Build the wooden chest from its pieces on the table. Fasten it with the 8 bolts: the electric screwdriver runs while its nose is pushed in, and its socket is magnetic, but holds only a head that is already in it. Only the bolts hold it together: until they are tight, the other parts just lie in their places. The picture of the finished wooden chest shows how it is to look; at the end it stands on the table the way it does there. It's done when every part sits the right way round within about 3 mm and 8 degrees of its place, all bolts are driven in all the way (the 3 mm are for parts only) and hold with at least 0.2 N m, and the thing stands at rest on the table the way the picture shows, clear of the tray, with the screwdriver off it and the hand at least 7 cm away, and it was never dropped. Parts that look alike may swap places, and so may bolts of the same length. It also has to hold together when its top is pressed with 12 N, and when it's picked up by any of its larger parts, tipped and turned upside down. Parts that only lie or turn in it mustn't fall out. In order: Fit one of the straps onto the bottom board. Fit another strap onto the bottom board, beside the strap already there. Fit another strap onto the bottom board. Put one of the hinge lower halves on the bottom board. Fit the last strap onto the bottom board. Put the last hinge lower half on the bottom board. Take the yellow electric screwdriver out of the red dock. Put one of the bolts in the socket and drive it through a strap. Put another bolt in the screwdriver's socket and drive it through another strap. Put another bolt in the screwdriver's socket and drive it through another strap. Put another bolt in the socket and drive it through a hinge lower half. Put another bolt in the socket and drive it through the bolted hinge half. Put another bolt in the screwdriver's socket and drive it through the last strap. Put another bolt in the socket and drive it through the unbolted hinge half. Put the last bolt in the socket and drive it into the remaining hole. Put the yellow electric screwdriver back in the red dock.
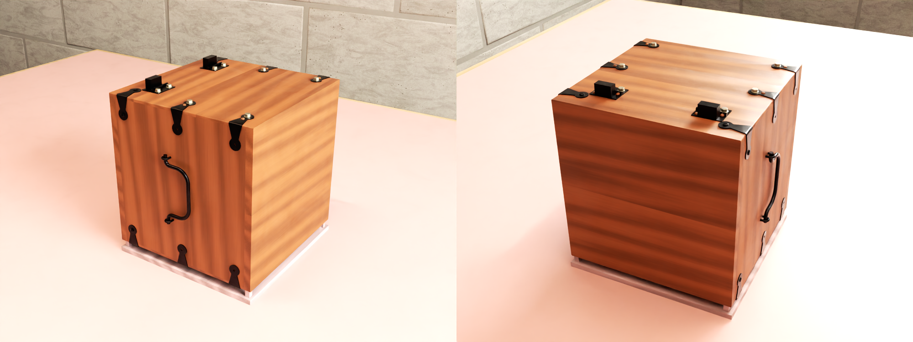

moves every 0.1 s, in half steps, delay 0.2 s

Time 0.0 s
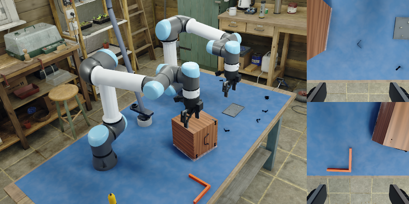C532 R527707527500600500565500576085 L591720605500600500565500576085

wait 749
L500504500500498500500
L500516500500494500500
L500534503498486501473
L501556504498476501500
L502576506498468501500
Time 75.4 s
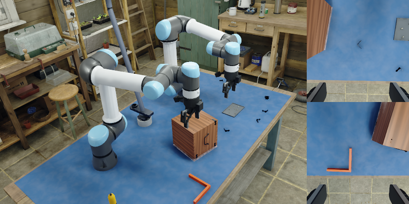C532 R527707527500600500565500576085 L590722605500600500562500578085

L502592506498462501500
L500602507497458502500
L502606509497456502500
L502608509497454502500
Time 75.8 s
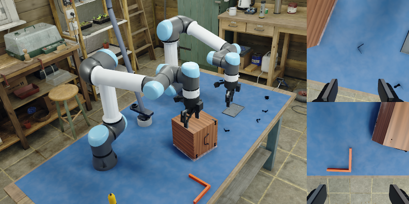C532 R527707527500600500565500576085 L591739606498600499541501591058

L503606508496454501500
L503600508496458501500
L502590509497464502500
L500568507498472501500
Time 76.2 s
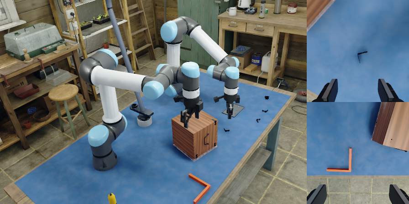C532 R527707527500600500565500576085 L591763608497600497508503600058

L501544504498480501500
L500524503498488501500
hold
hold
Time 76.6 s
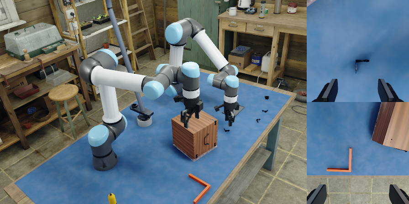C532 R527707527500600500565500576085 L592776610496600495489504599058

hold
hold
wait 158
L500500500500500500460
L503508498500500500460
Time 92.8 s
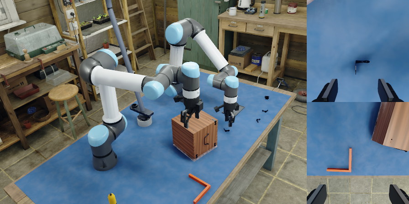C532 R527707527500600500565500576085 L591776610496600495488505599058

L505516496499500498465
L506530495
L504538495
L501542494
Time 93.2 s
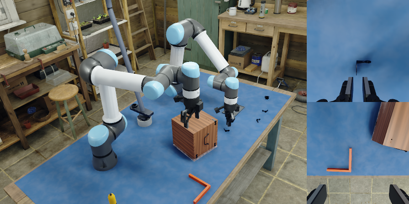C532 R527707527500600500565500576085 L592779609497600495488505599013

L499536496
L499526498
L500514500
L500506500
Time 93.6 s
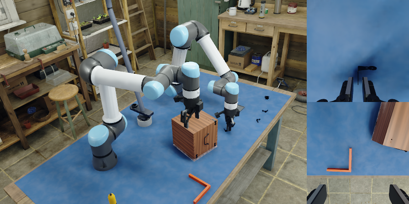C532 R527707527500600500565500576085 L592787608497600495488505599013

hold
hold
L500500500500500500487
hold
hold
